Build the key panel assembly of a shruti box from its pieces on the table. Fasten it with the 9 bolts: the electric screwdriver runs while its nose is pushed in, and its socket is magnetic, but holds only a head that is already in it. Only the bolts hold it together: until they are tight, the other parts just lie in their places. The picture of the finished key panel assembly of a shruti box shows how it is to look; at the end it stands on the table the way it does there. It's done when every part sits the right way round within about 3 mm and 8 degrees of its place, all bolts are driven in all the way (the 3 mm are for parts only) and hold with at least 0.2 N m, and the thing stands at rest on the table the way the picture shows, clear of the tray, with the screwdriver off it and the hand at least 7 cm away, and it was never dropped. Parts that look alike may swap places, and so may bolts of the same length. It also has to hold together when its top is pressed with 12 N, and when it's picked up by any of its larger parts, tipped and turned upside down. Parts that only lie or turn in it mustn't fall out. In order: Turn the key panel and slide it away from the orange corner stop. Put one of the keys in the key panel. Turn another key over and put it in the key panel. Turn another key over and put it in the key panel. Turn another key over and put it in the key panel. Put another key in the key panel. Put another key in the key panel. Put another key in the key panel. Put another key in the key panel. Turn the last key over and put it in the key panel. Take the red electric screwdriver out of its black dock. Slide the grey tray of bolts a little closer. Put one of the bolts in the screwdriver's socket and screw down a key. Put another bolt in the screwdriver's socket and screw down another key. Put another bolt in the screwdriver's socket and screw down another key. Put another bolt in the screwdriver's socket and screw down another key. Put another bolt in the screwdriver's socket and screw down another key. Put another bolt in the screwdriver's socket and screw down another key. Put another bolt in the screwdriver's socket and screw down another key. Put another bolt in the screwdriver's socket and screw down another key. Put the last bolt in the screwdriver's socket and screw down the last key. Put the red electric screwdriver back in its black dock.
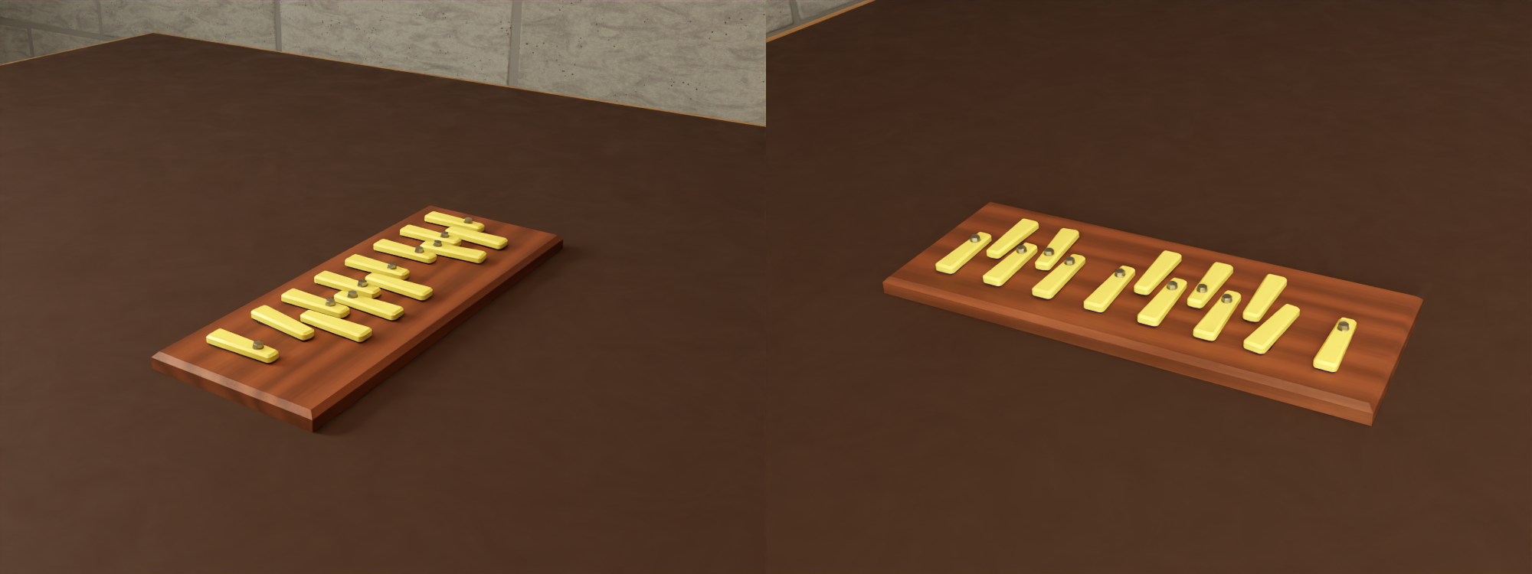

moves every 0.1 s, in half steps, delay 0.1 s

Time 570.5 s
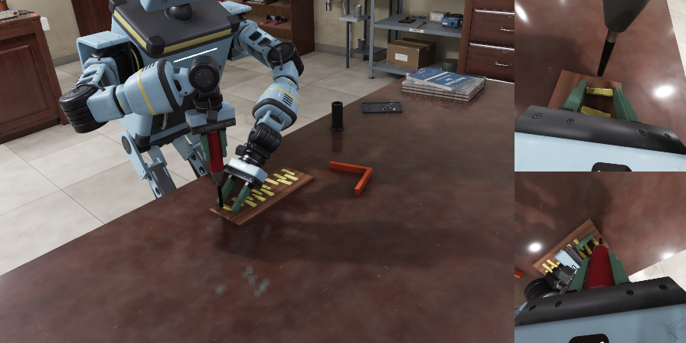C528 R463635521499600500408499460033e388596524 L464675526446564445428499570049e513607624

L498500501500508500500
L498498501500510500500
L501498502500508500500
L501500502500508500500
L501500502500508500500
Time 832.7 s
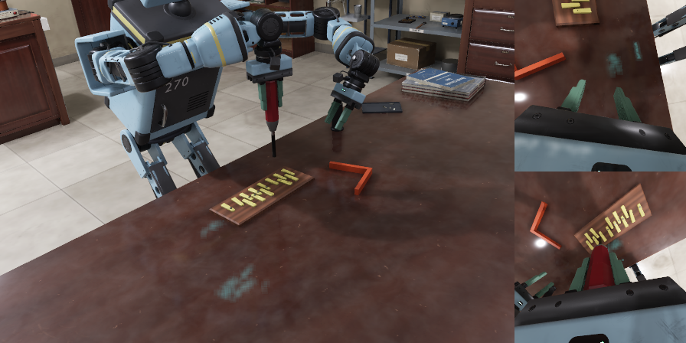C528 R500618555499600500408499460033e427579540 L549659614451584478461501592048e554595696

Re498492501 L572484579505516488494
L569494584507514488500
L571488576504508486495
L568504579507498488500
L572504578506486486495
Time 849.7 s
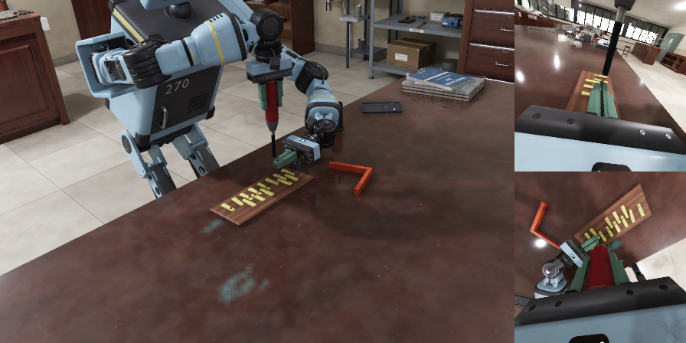C528 R500617555499600500408499460033e427578540 L499661556428508431431500572002e537637668

hold
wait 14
R500498500
R500502500 L500500500
R500506500
R499510498
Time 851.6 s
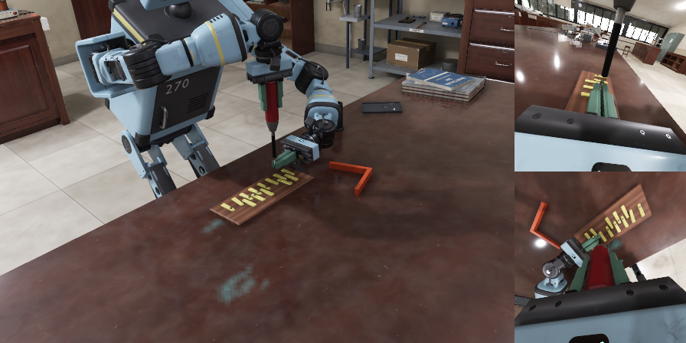C528 R500618555499600500408499460033e427578540 L499661555428508431431500572002e537637668

R499514498
R498516501
R498514501 L500498500
R500516500 L500494500498500501508
R500514500
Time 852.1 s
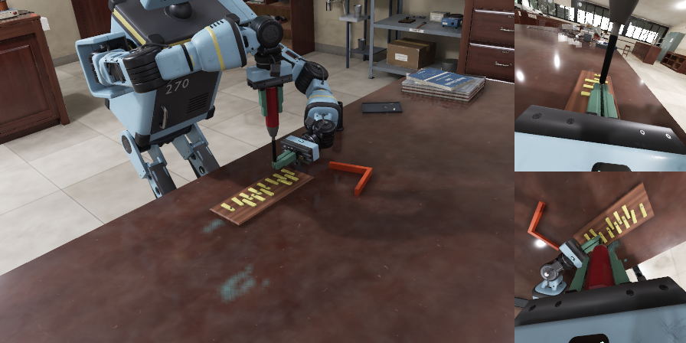C528 R500622555500600501408500460033e426580539 L499662555428509431431500572002e537637668

R500512500
R500508500
R500504500
R498500501
R500498500
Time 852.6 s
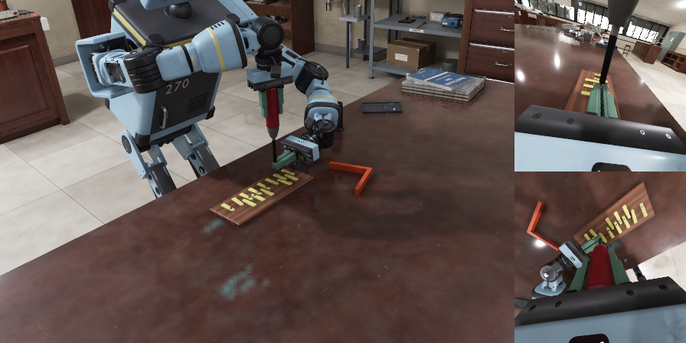C528 R500622555499600501408500460033e426580539 L499662555428509431431500572003e537637668

R500498500
R500500500
hold
hold
L500498500
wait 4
R500500500
R501498502
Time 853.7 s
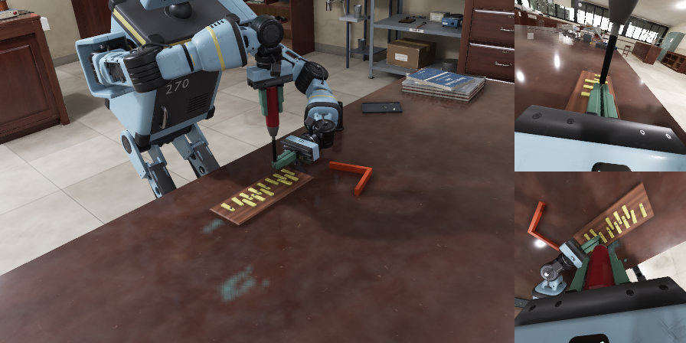C528 R500621555499600500408500460033e426580539 L499662555428508431431500572003e537637668

R501494502
R501492502
R501488502
R499486502
R498486501
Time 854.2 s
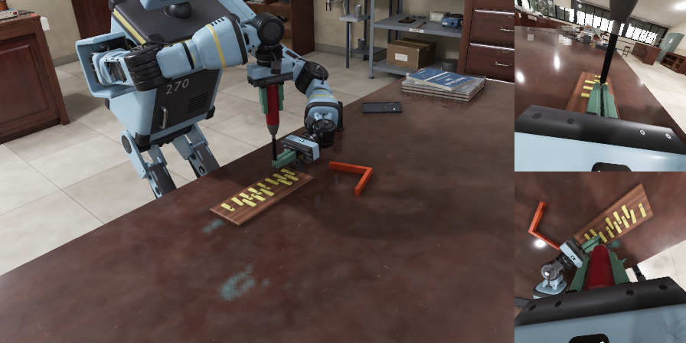C528 R500619555499600500408499460033e427579540 L499661555428508431431500572003e537637668

R499490498
hold
R500496500
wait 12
R499500502
R499504502
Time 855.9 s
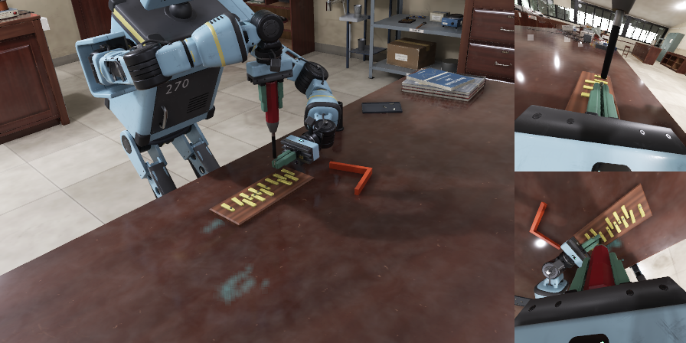C528 R500618555499600500408499460033e427578540 L499661555428508431431500572003e537637668

R498510501
R498514501
R500516500
R500514500
R500512500
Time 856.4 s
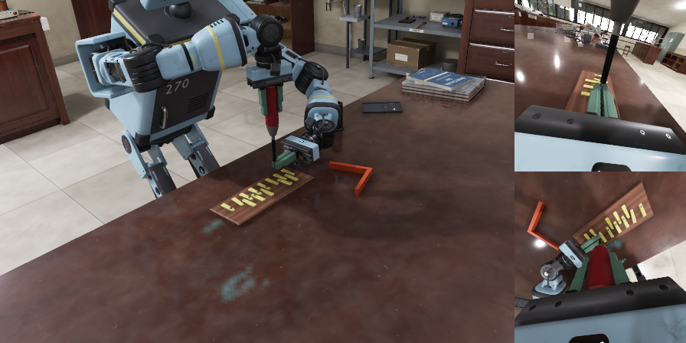C528 R500621555499600500408499460033e426580539 L499662555428508431431500572003e537637668

R500510500
R500506500
R500500500
R500496500
R499494502
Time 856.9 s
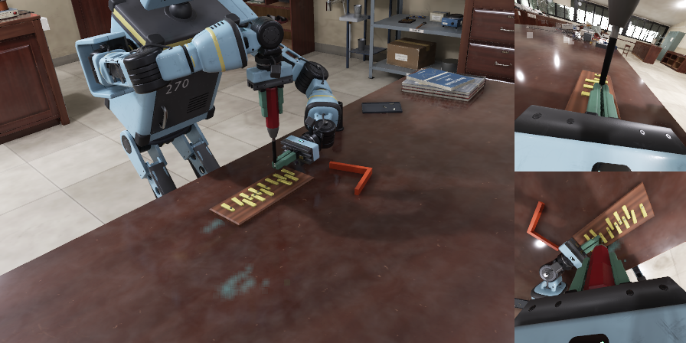C528 R500622555499600500408499460033e426580539 L499662555428509431431500572003e537637668

R499496502
hold
hold
hold
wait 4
L500500500500500500514
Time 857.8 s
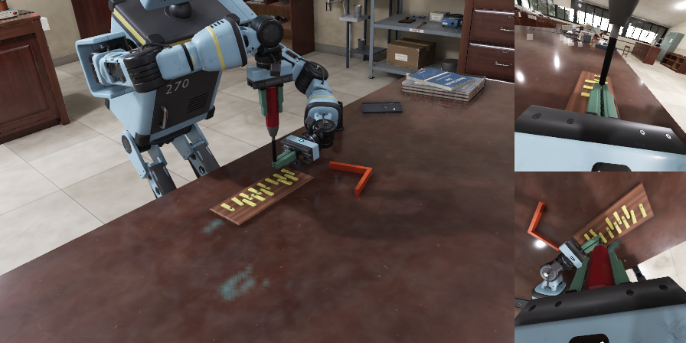C528 R500621555499600500408499460033e426580539 L499661555428508431431500572003e537637668

hold
L501502502500500500510
R500498500 L504502505
R498502501 L507504509500500500515
R496506499 L507508510501498498500
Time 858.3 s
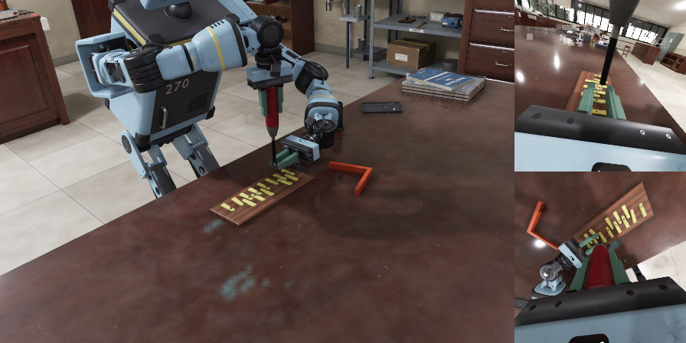C528 R500621555499600500408499460033e426580539 L499662556428508431431500572021e537637668

R494512500 L507514510508498492521
R492518500 L509518510518500483500e525456501
R491522498 L506522507527500472525
R493522498 L502530506539498460500
R496524499 L499534504542496457518
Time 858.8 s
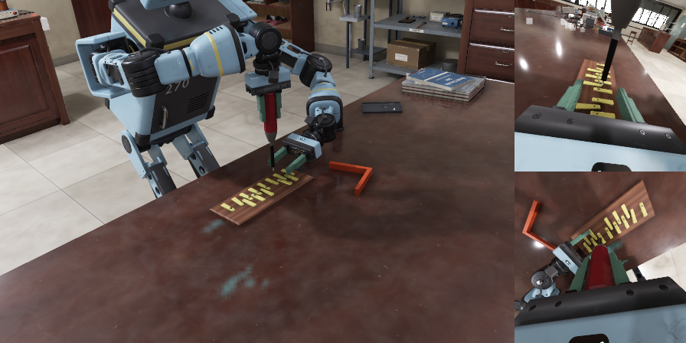C528 R498626555499600500408499460033e425583538 L501666558431526433430500572069e542629669

R498524501 L503530503537496463500
R498520501 L505528505527498472503
R500512500 L503524503518500483500
R500504500 L501520502510500491500
R500500500 L500516500
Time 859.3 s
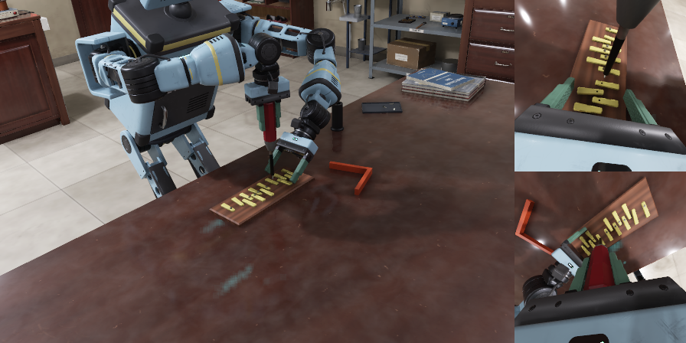C528 R498632555499600500408499460033e424586537 L502674559445562444429500570090e544606658

L500510500
L498508501
hold
hold
hold
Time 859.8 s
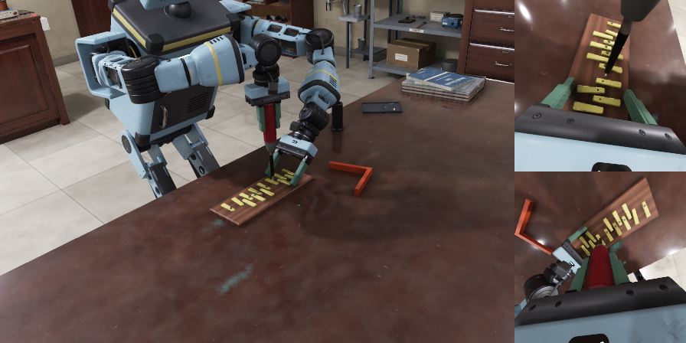C528 R498633555499600500408499460033e424586537 L502676559446564445429500570090e544606657

hold
hold
hold
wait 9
R501500502
R502504501
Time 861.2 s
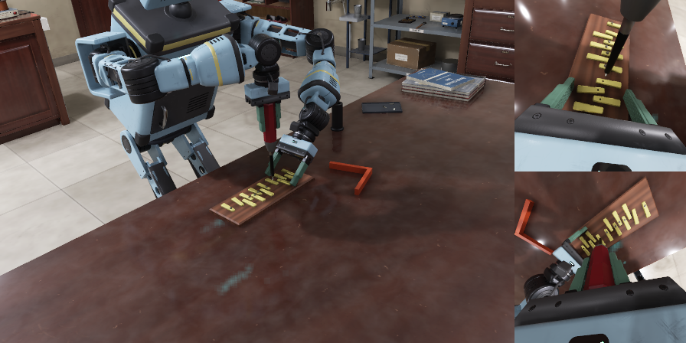C528 R498633555499600500408499460033e424586537 L502676559446564445429500570090e544606657

R505508503
R505508505
R503506503
R502504501
hold
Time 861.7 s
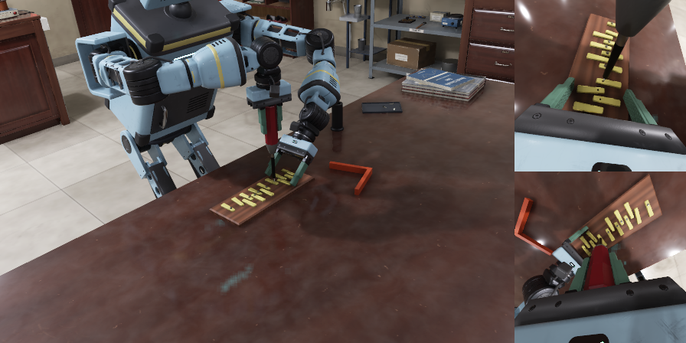C528 R499635555499600500408499460033e425587537 L502676559446564445429500570090e544606657

R500502500
R500502500
R500502500
hold
hold
hold
hold
R500500500
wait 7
Re504530501
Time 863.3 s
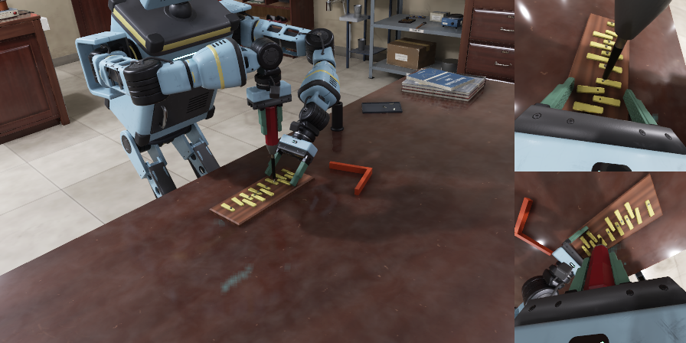C528 R499635556499600500408499460033e425587537 L502676559446564445429500570090e544606657

hold
hold
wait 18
R502500499
hold
R504500501
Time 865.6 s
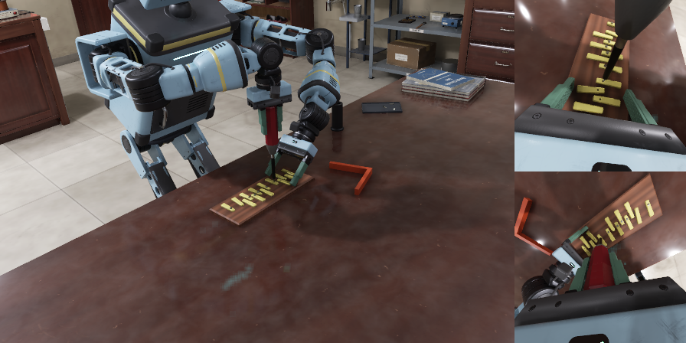C528 R499635556499600500408499460033e425591537 L502676559446564445429500570090e544606657

hold
hold
hold
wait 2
R498500499
hold
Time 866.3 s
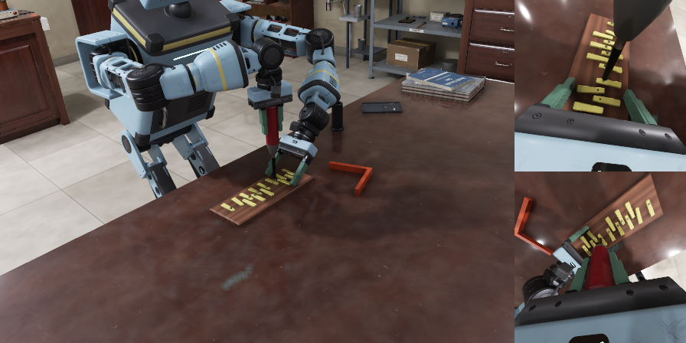C528 R499635556499600500408499460033e426591538 L502676559446564445429500570090e544606657

hold
hold
L501508502
hold
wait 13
Re502522501
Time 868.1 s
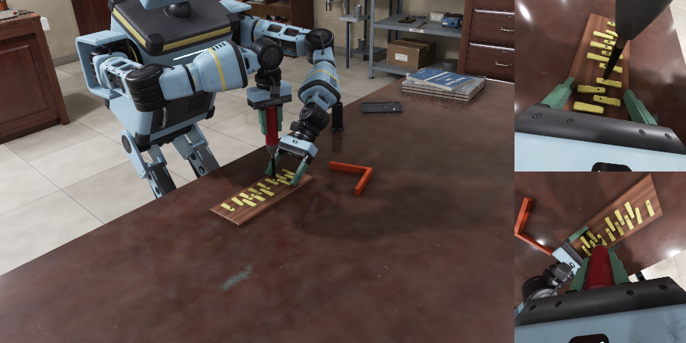C528 R499635556499600500408499460033e425591537 L502676559446564445429500570090e544606657

hold
hold
hold
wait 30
R502502499
R502500501
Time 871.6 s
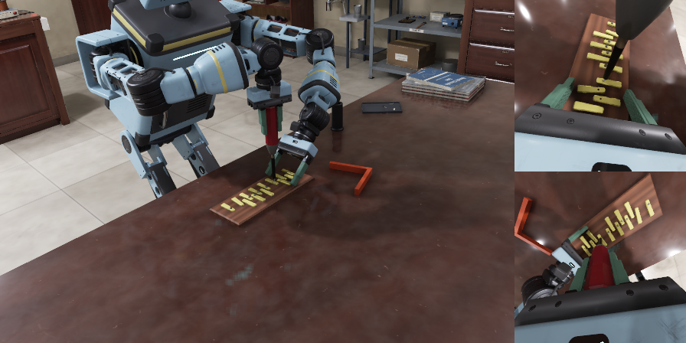C528 R499635556499600500408499460033e426594538 L502676559446564445429500570090e544606657

hold
hold
R500500500
R498500501
R496500499
R497500497
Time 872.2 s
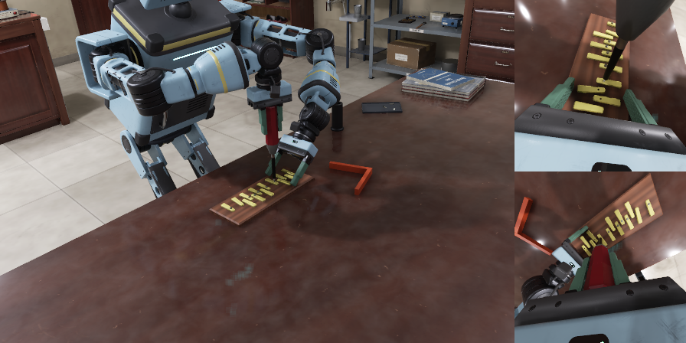C528 R499635556499600500408499460033e426594538 L502676559446564445429500570090e544606657

R499500496
R501500496
R503500497
R506500498
R506500500
